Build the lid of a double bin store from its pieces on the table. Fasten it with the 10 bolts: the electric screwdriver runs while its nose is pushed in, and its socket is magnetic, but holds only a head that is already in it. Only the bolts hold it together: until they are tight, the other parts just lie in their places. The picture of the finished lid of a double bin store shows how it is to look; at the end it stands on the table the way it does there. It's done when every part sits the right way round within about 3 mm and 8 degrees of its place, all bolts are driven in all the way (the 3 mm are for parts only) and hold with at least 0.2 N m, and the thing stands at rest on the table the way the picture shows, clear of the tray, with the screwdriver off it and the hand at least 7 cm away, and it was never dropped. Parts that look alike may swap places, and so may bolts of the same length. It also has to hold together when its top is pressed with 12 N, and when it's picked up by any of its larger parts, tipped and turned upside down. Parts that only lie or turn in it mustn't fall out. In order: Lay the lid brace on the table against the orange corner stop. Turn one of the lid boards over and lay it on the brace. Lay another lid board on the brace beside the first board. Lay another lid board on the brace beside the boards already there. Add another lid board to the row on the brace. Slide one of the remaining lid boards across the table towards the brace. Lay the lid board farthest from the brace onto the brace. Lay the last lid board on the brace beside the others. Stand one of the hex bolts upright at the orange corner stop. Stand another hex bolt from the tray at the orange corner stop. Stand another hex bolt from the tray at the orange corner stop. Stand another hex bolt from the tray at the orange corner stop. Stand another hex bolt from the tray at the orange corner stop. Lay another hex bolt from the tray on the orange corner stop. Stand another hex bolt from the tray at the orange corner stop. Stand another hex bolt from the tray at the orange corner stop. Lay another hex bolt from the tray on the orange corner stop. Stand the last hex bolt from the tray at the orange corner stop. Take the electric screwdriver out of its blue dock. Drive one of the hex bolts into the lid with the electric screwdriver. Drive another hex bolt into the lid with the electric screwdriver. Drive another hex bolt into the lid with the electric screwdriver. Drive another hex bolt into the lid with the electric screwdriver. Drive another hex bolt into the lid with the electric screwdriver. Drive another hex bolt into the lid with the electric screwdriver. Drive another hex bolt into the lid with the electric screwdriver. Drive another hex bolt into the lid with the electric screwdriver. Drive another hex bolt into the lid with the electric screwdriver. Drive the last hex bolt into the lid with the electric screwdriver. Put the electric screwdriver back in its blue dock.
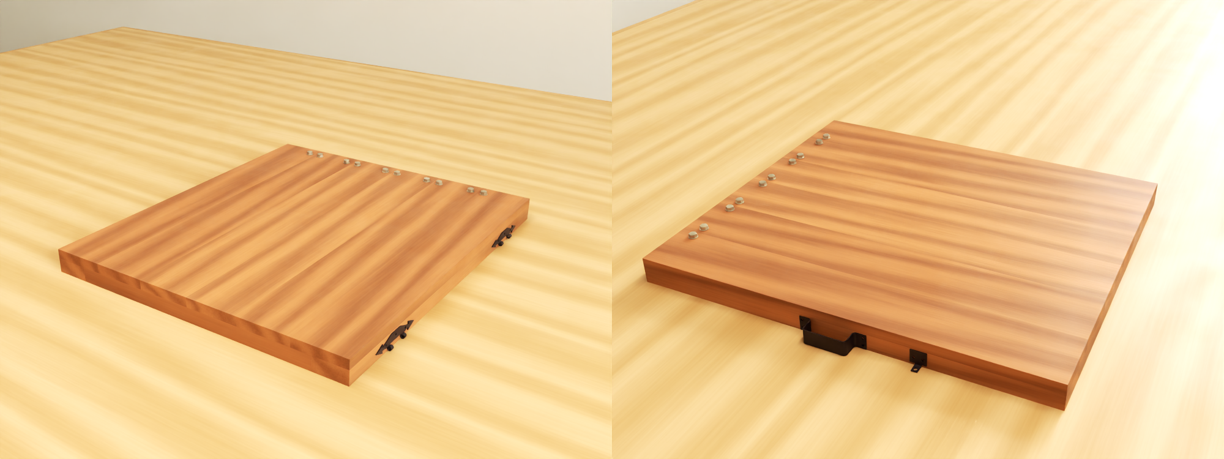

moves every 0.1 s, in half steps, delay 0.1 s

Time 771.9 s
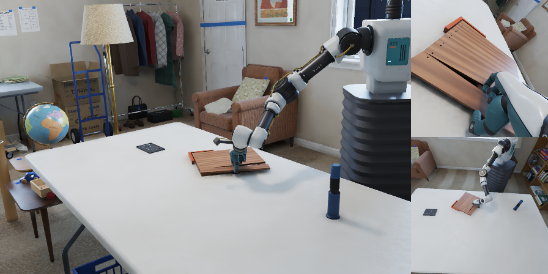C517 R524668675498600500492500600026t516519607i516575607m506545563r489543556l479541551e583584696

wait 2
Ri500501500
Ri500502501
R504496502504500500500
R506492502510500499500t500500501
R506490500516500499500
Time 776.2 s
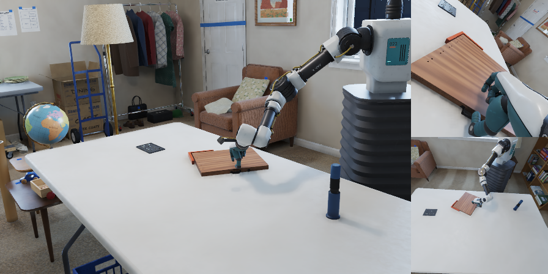C517 R525661677497599512481487597028t516517607i516577608m506543573r490540564l479539557e582581700

R505472492m500500501r500501502l500500502
R504480496
Rr500500501
hold
hold
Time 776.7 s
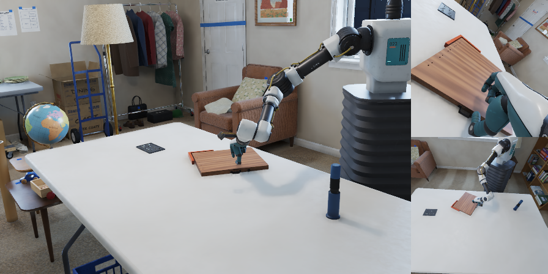C517 R525657676498599512481487597029t516517607i516577608m506544574r490540566l479539559e580578701

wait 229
B498499500
B496497501
B494496501
B493495501
B491493501
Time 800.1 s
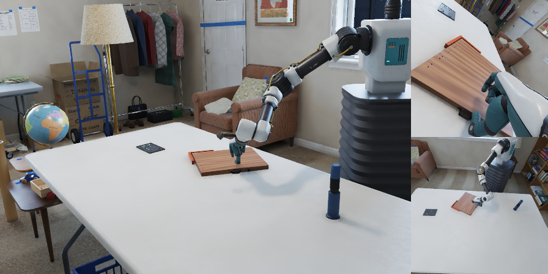C517 R524657678498599512481487597029t516517607i516577608m506544574r490540566l479539559e578578703

B488491502
B486490503
B484489503
B482488503
B481487503
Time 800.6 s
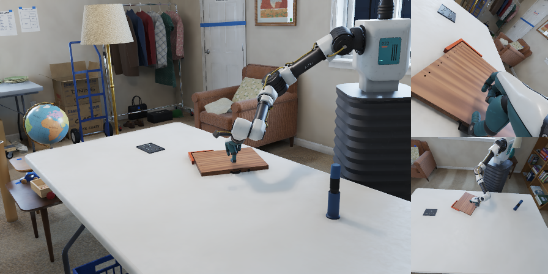C517 R519657684497599512480487597029t516517607i516577608m506544574r490540566l479539559e573578710

B479485503
B477484503
B476483504
B475482505
B472480505
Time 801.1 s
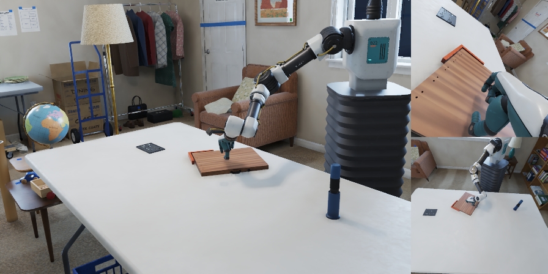C517 R511657694497599512479487597029t516517607i516577608m506544574r490540566l479539559e565578721

B471479505
B470479505
B469478505
B467477505
B466476505
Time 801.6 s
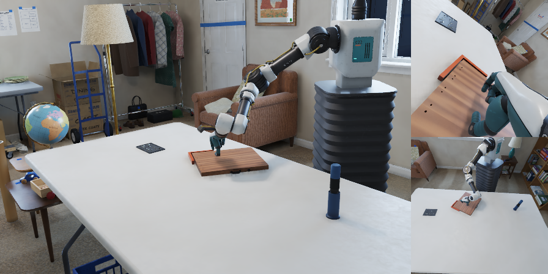C517 R501657708497599512477487596029t516517607i516577608m506544574r490540566l479539559e554578735

B465475506
B464475506
B463474506
B463474506
B462473506
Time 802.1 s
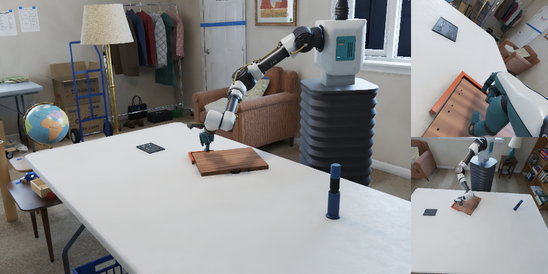C517 R488657724497599512475487596029t516517607i516577608m506544574r490540566l479539559e541578753

B462473506
B461472506
B461472507
B461472507
B461472506
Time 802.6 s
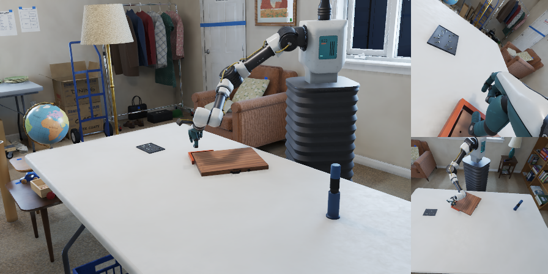C517 R473657741496599512472487595029t516517607i516577608m506544574r490540566l479539559e526578770

B460472506
B461472507
B461472507
B461473506
B462473506
